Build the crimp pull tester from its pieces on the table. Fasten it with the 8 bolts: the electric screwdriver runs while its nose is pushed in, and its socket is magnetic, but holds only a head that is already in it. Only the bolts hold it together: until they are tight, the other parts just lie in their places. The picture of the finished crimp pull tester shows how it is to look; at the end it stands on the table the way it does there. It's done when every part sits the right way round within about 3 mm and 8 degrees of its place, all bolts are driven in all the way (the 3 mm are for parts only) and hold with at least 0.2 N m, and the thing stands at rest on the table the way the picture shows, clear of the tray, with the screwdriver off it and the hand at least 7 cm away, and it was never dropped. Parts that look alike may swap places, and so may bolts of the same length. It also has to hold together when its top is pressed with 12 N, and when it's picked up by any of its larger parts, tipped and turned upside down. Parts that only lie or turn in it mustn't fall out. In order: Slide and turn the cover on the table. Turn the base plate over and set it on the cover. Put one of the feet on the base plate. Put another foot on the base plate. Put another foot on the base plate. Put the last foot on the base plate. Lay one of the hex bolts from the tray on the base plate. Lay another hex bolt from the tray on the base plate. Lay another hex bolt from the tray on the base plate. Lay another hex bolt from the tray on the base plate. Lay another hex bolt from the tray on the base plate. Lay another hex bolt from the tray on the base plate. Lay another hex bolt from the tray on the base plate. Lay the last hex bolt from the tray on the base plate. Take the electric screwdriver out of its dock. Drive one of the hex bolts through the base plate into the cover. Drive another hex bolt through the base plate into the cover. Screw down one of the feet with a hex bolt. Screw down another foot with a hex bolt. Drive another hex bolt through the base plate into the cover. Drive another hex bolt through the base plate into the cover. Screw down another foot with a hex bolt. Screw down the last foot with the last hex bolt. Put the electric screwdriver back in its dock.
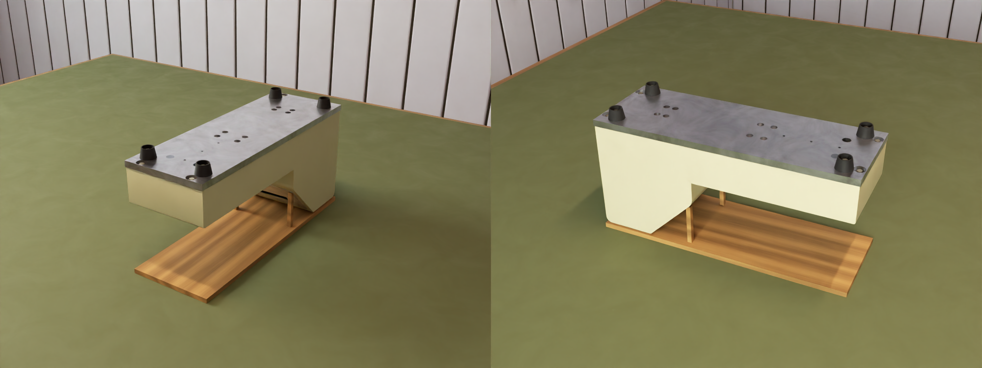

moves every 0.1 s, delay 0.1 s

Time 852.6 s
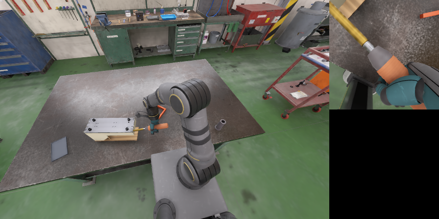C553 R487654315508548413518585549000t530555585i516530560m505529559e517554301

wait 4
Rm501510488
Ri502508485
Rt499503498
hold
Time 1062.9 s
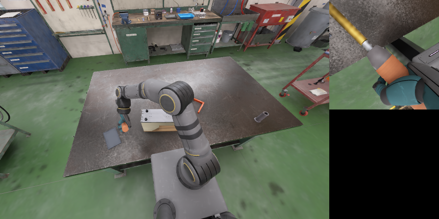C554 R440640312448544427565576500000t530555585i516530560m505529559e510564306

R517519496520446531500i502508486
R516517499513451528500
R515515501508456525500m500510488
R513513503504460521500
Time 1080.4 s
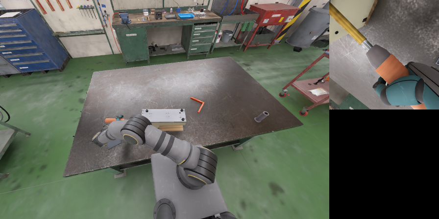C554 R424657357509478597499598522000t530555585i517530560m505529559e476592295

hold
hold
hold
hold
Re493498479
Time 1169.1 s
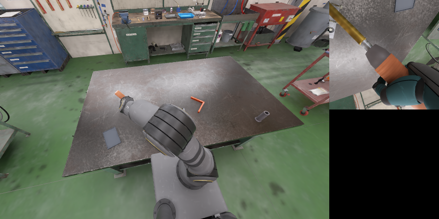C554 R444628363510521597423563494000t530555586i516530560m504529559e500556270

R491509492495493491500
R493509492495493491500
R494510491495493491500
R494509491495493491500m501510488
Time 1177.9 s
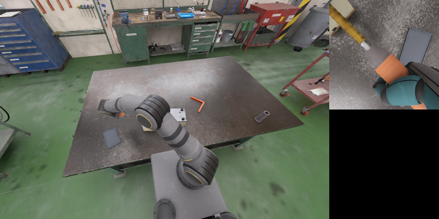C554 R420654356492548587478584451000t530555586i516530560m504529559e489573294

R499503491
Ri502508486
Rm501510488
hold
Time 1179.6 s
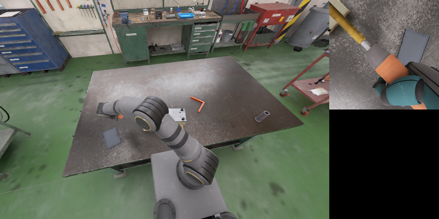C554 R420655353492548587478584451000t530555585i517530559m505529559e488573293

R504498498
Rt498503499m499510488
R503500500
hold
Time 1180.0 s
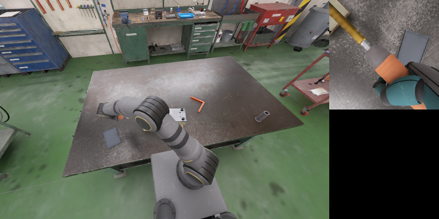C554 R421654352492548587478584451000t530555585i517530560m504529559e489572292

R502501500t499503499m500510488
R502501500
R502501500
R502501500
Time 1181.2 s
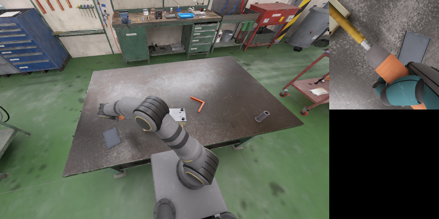C554 R421655352492548587478584451000t530555585i517530560m505529559e489572292

R501499500
R501504500499500496500
R500509500499500491500m500510488
R499515500499500487500
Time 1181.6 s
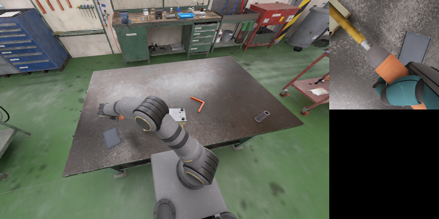C554 R421656352493549587481585451000t530555585i517530560m505529559e488574293

R500517500500500485500
R501518499500500485500
R502517500500500485500
R502513500500500489500
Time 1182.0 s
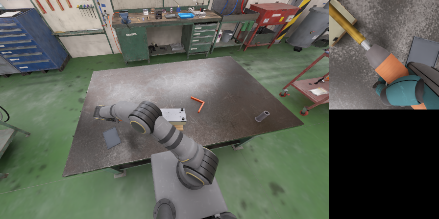C554 R421663352502549587495587451000t530555585i517530560m505529559e482582294

R503507500
hold
R502500500
Rm500510488
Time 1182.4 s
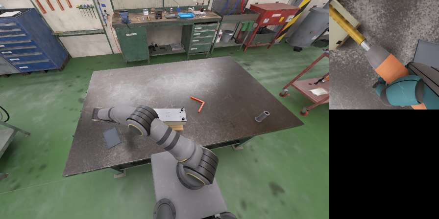C554 R421665352505549587500587451000t530555585i517530560m505529559e481585294

hold
hold
hold
hold
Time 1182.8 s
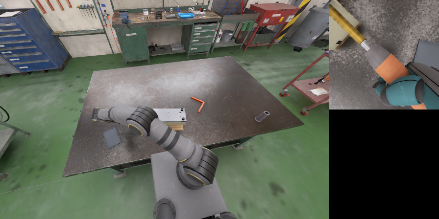C554 R421665352505549587500587451000t530555585i517530560m505529559e480586294

R502498500499500500500
hold
hold
hold
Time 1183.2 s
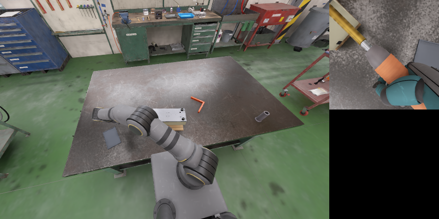C554 R421665352505549587500587451000t530555585i517530560m505529559e480586294

R502498500502500500500
R502496501509500500500
R502493501517501501500
R502491502523501501500
R501490502525501501500
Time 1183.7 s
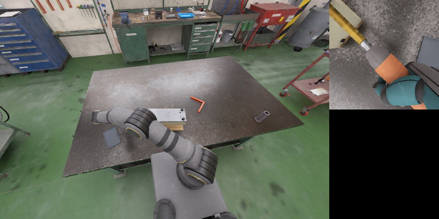C554 R421663353506536593500593464000t530555585i517530560m505529559e478585289

R501490501526501500500
R502490500526501500500
R502490500526501500500
R502490500526501501500
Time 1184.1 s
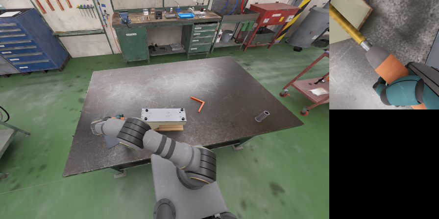C554 R422659354508507599500600493000t530555585i517530559m505529559e474587280

R502491499526501501500
R501491498523501501500
R501493498516501500500
R502496499508500500500
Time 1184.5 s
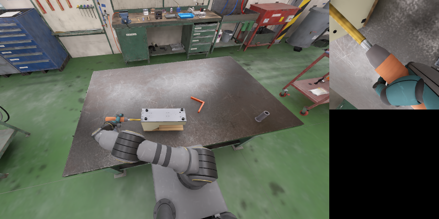C554 R422656353509481598499598519000t530555585i517530559m505529559e470592273

hold
R503499501
hold
hold
hold
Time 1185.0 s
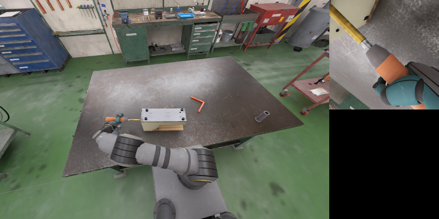C554 R422656353509478597500598522000t530555585i517530559m505529559e470593272

hold
Ri501508487
Re502498507
hold
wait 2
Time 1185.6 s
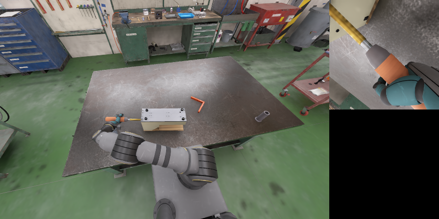C554 R423655353509478597500598522000t530555585i516530560m505529559e470592273

hold
Ri502508487
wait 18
Rt499503498
hold
hold
hold
hold
hold
hold
hold
hold
R500494500
R497484500500500501500
R495473500500501504500
R495466500501504509500
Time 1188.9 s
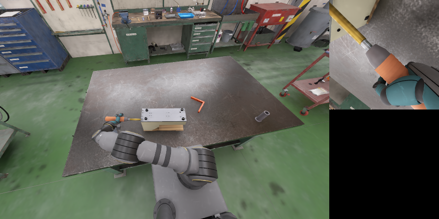C554 R422654353509478597499598522000t530555585i517530560m505529559e470591274

R498464500502506514500
R502466499503508518500
R506469499503509520500
R509473498504509521500
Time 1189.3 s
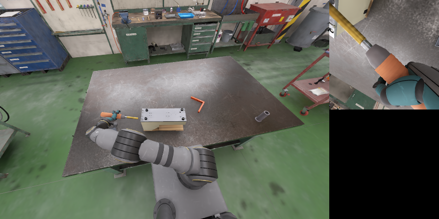C554 R421642353519478596486596525000t530555585i517530560m505529559e473585273

R511474497504509521500
R513476496504509521500
R515476495503509521500
R516477495503509521500
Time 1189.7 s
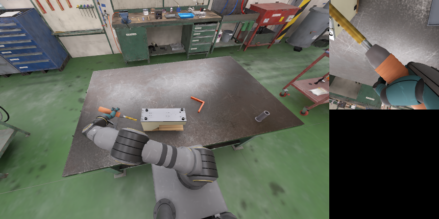C554 R425634351534479592467589532000t530555585i517530560m505529559e476579270

R517477494503510521500
R518478494503510521500
R519479493503510521500
R520481492504509521500
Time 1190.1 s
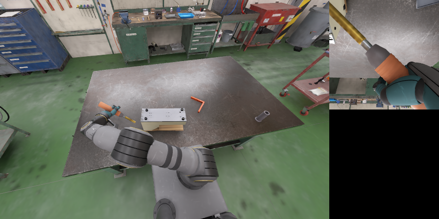C554 R430628349546484587452579539000t530555585i517530560m505529559e479574268

R520483491504509521500
R522486490503509521500
R523487489503510521500
R524488488503510521500
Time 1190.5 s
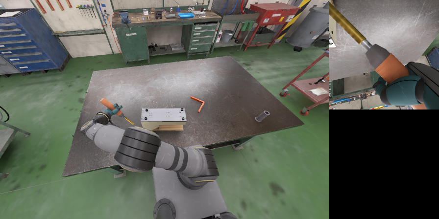C554 R438622346558494581438562549000t530555585i517530560m505529559e486566265

R525489488503510521500
R525491487503509521500t498503499
R526494486503509521500
R526496484504510521500
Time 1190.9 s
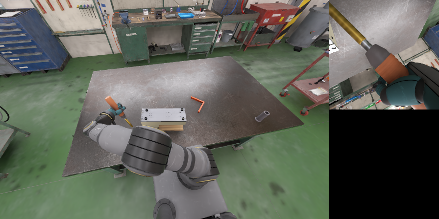C554 R446619341566506575431544558000t530555585i517530560m505529559e492561262

R524497485503509519500
R520498487502508516500
R514499491501506511500
R508500496t498504498
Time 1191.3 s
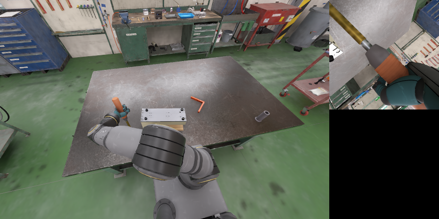C554 R454619336571517569430527566000t530555586i517530560m505529559e498557261

hold
R502500500500501501500
R502499501500500501500
hold
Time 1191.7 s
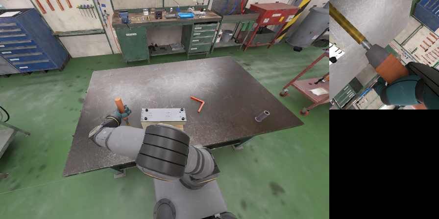C554 R455619335572519567430525568000t530555586i517530560m505529559e498557261

R501499501
hold
hold
hold
Rt498504497
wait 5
Rt499503498
hold
hold
hold
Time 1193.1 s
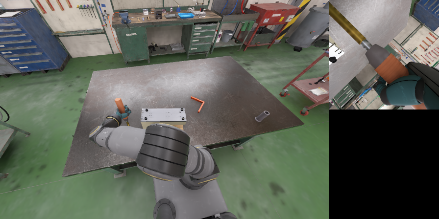C554 R455619335571519567430524567000t530555585i517530560m505529559e498557261

hold
hold
Rt498502499
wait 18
R502499498t499503499
R503499495
R503499494
hold
hold
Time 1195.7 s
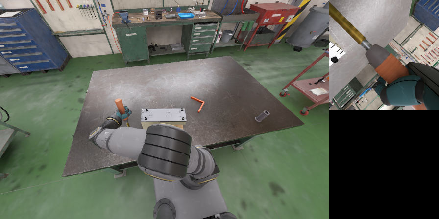C554 R456619333571519567430524567000t530555586i517530560m505529559e499557261

hold
hold
Rt498504498
hold
hold
hold
hold
hold
hold
Rt498504497
hold
hold
hold
Rt498503498
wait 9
Rt499502499
hold
hold
hold
hold
Ri501508486
hold
hold
hold
hold
hold
hold
hold
hold
R503499502500500501500t498503499
R509500509503500501500
R517501517506500502500
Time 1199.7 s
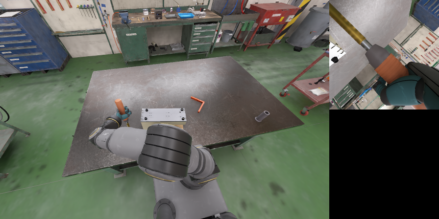C554 R456619333571519567430524567000t530555585i516530559m505529559e499556261

R523502524509500502500
R526503527510500503500i502508487e497500500
R528503529511500503500
R528504528511500503500
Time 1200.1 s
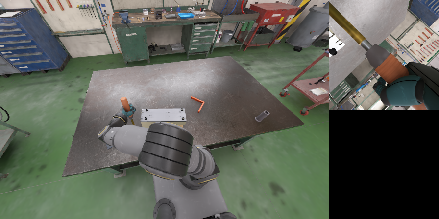C554 R463620341571514569430516570000t530555586i516530559m505529559e498556261

R526506525510500502500
R522507520507500502500
R514505513
R508503507502499501500
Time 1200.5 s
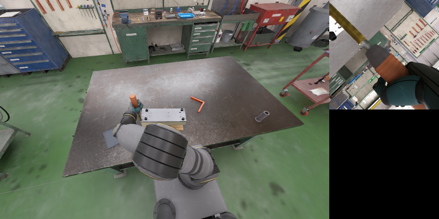C554 R470622348571508570430507571000t530555586i516530559m505529559e496558261

hold
hold
R501499500
hold
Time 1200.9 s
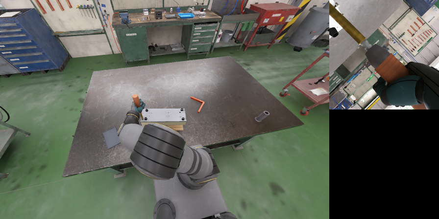C554 R472623349571507571429505570000t530555586i517530559m505529559e495559262

Rt499503498
hold
hold
hold
hold
hold
hold
hold
hold
Rt498504498
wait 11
R500500500
R500501500
R499502499
R500502500
R501502500t498503497
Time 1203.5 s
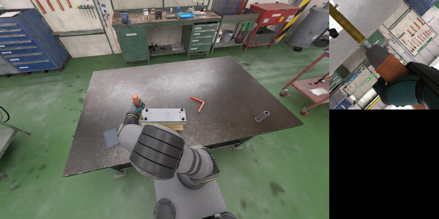C554 R471623349571507571429505570000t530555586i517530559m505529559e495559262

R501503501
R502503501
R502503501
R502502500
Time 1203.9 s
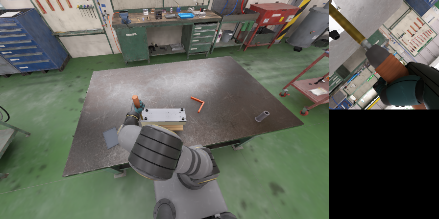C554 R471624349571507571429505570000t530555584i517530559m505529559e494559262

R501499501t499503499i501509487
hold
hold
Rt499502499
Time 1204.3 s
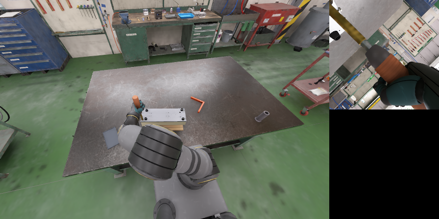C554 R471625349571507571429505570000t530555585i516530559m505529559e494559262

R501499500
hold
hold
R501498500
hold
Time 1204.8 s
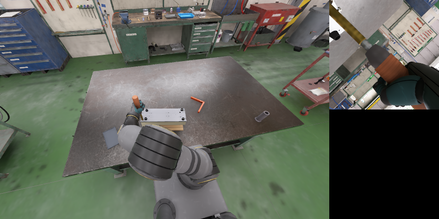C554 R471625349571507571429505570000t530555585i516530559m505529559e494559262

R502497501
Rt498502499i502508487
hold
hold
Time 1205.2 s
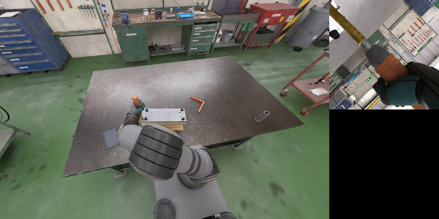C554 R472624349571507571429505570000t530555585i517530559m505529559e495559262

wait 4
R500499501
R499499501t499503499
R498499501
R498499501
R498499501
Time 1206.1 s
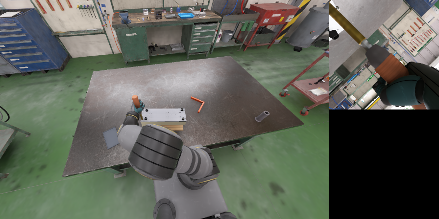C554 R471624349571507571429505570000t530555586i517530559m505529559e494559262

R498499501
R498499501
R498499501
R498499501
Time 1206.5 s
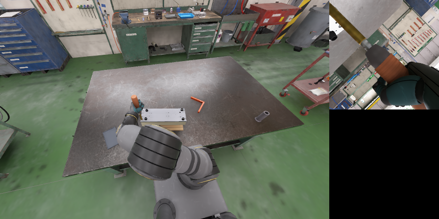C554 R470624349571507571429505570000t530555586i517530560m505529559e494560262

R498500501t498504498
hold
R499499501
R499499501
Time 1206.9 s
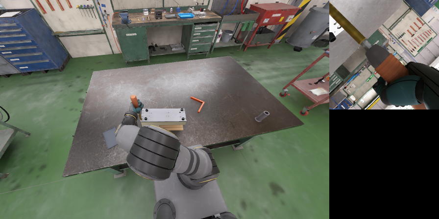C554 R469624349571507571429505570000t530555586i517530560m505529559e493560262

hold
hold
Rt498504497
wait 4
R501498500
R501494500
